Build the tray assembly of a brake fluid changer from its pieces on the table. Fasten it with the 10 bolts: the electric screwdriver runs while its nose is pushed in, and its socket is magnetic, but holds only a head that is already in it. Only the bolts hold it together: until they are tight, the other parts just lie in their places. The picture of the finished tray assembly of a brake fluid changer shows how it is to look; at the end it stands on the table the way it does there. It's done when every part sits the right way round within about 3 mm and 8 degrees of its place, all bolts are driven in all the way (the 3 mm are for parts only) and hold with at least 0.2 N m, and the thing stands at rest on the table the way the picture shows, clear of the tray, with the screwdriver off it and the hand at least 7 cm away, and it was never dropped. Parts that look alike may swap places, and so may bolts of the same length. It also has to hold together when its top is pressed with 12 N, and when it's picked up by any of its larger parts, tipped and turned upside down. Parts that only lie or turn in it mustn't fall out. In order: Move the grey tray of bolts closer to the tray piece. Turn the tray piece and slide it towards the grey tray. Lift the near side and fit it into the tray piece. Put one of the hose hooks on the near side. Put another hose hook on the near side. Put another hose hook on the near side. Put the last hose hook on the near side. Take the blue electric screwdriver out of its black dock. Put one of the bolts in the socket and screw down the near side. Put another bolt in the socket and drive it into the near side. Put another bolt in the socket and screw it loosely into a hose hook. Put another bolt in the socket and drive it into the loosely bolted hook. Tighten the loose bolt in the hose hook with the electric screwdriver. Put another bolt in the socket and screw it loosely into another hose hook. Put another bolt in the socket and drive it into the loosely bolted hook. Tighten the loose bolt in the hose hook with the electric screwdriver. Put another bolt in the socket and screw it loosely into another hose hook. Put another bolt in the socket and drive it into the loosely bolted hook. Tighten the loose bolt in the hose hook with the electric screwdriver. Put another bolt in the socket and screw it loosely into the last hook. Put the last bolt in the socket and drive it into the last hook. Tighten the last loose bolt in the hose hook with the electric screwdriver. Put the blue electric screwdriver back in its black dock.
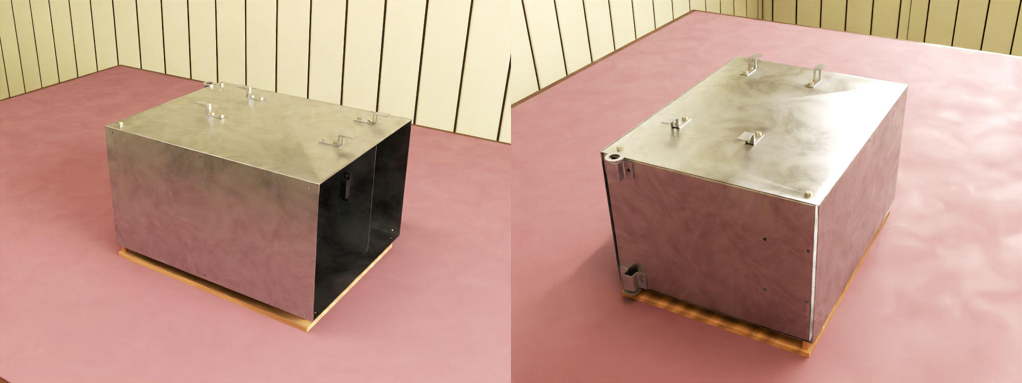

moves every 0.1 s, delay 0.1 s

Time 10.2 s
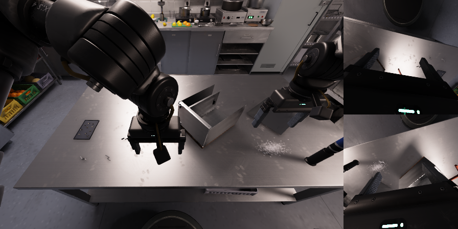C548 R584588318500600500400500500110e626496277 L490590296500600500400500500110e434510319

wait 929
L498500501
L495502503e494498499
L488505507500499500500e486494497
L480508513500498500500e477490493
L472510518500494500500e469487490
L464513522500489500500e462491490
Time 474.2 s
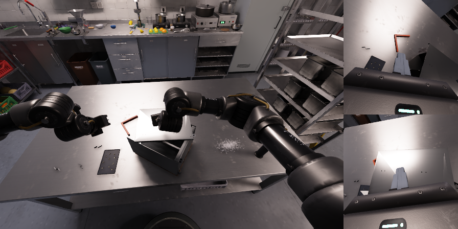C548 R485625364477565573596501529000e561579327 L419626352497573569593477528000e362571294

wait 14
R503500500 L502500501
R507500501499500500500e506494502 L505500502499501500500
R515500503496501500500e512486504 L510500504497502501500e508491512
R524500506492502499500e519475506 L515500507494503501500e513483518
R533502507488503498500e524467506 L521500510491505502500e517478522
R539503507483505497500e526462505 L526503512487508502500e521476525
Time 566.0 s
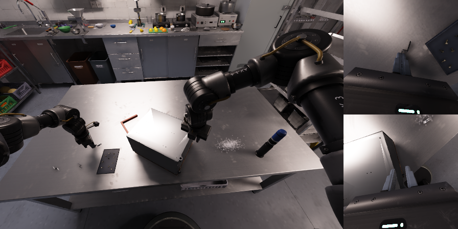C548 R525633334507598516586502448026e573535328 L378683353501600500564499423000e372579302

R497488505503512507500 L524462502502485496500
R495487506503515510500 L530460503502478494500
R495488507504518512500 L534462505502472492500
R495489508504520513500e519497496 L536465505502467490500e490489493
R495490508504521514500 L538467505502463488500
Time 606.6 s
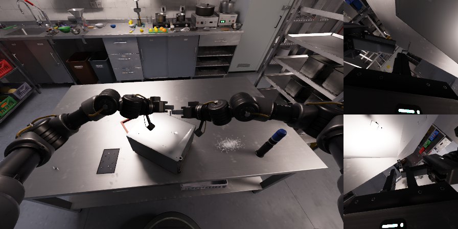C548 R503614360429550550430450450025e615576313 L500613366571550550429550550000e394594311

R491507508
R491507507
R492505506
R495503503
R497501502
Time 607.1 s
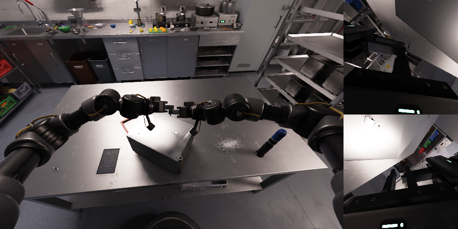C548 R499617363429550550430450450025e610578315 L500613366571550550429550550000e394594311

hold
hold
R500500500500500500475
hold
hold
hold
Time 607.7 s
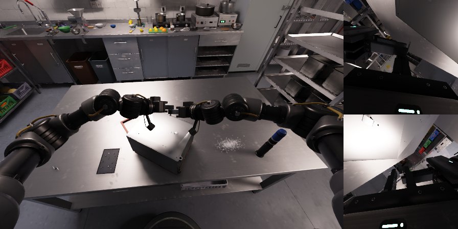C548 R498618363429550550430450450014e610578315 L500613366571550550429550550000e394594311

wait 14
L500499500500500500514
hold
hold
hold
hold
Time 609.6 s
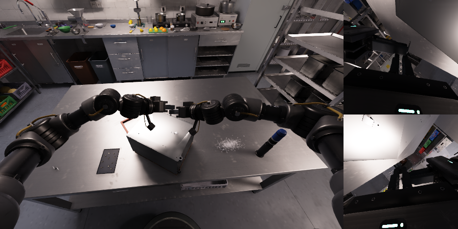C548 R498618363429550550429450450009e610578315 L500613366571550550429550550014e394594311

hold
L500500499
L497498497
L494496495
R501499496501499498500 L486495492
R502499492503498496500 L477495488
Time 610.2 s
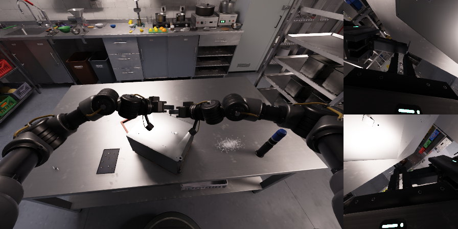C548 R498618363429550550429451449009e610578315 L498611364571550550429550550014e391593310

R503499487507493491500e502487503 L466499484500501501500e467493483
R503500483512488484500 L457504482501502503500
R502502481517482478500 L452509482502503506500
R500504482519478474500 L451513483503505509500
R499505484520475472500 L451515484505507512500
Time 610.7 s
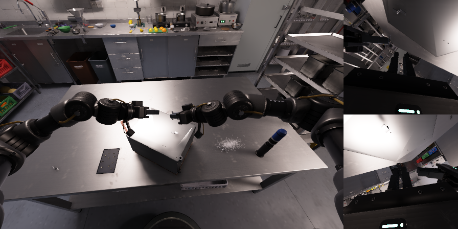C548 R500618355434559546435485425009e609569318 L477614356569554549428543554014e373589299

R499505486520474472500 L450518484505509514500
R499506487519472473500e479470513 L449519484505511516500
R499506487518471473500 L449519485506512517500e473481475
R500506488517469473500 L449519485506513518500
R499504488517469475500 L450518485506515519500
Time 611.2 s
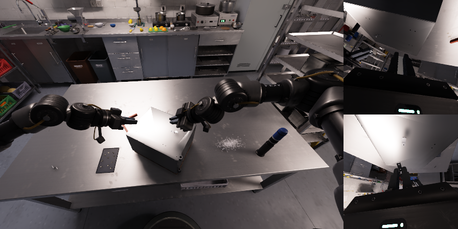C548 R499620348445574538484536408009e599554324 L451622348561567543431517571014e358580285

R500507488515468476500 L451522483505516519500
R500505488514466476500 L450521484505517520500
R500505489513465476500 L450521484504518520500
R499506489513463477500e472477505 L450521484503519520500
R499506489511462478500 L450521484503520519500
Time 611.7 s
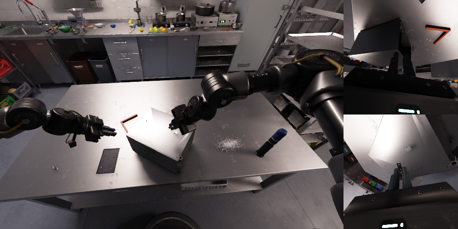C548 R499623343459586529554549431009e586544327 L426633340547582533455490589014e350574275

R499506489510461479500 L449522484502521519500
R499506489508461480500 L448523485501522518500
R499506488507461481500 L449523486501522517500
R499506489505461483500e473484500 L450523486500522517500
R499507488504460484500 L450523485499522516500
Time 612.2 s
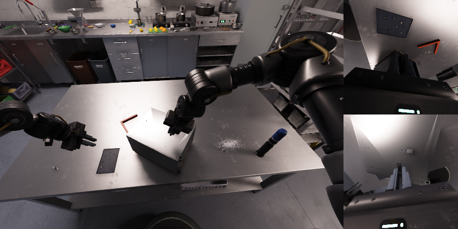C548 R498626337472594519594531485009e575537328 L403643334532592522492480598014e347571269

R499507488503459485500 L450522485498522515500
R499507488502459485500 L449522484498521514500e497495494
R500508488500459486500 L450522485497520513500
R500509488499458487500 L450523485497520512500
R499511488498460489500 L451523485496518510500
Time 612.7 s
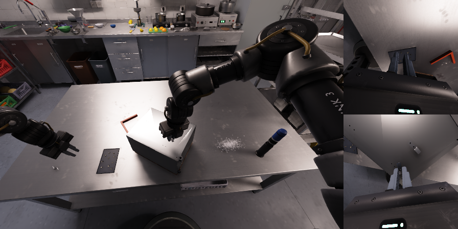C548 R498630331490599506580504559009e559531327 L375656325513599508536487592014e346569266

R498512488497464490500 L452523486496517509500
R498513489497472493500e476500497 L454525487496515508500
R499511493498481496500 L456526488497513507500
R500508496499490498500 L461525489498509505500
R500505498499496499500 L466524490499505503500
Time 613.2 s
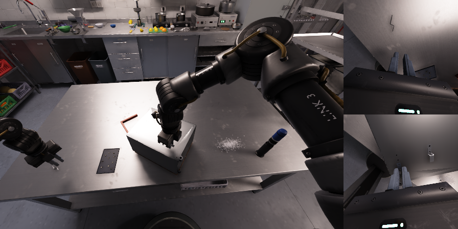C548 R497636327499600500549500587009e550531326 L354668319503600501557498582014e346571265

R500503498 L475521493500503502500
R500502499 L482516495
L489510498
L493506498
L497503499
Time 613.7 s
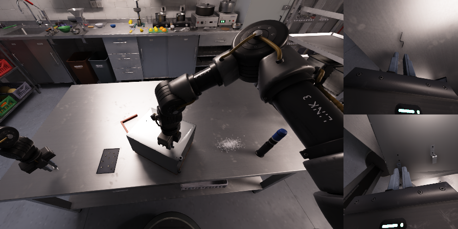C548 R497637326500600500547500588009e548533326 L343677317501600500561499580014e346575265

hold
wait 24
R499501501
R497502502
R493503504500501500500
R491504505
